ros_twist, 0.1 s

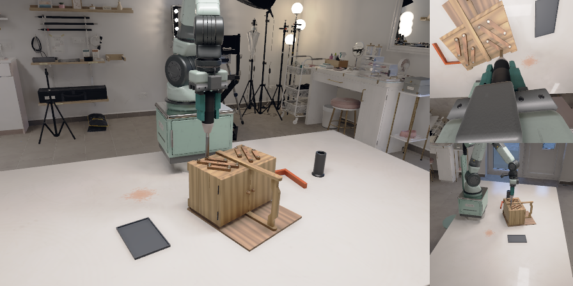R 339 -67 302, 0 0 -100, 13 -99 0, 35. Camera 1160 -374 549, -87 35 -35, 37 93 2

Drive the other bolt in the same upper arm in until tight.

twist: {linear: {x: -0.006, y: -0.008, z: -0.018}, angular: {x: 0.00, y: 0.00, z: 0.00}}
gripper: {position: 0.000}
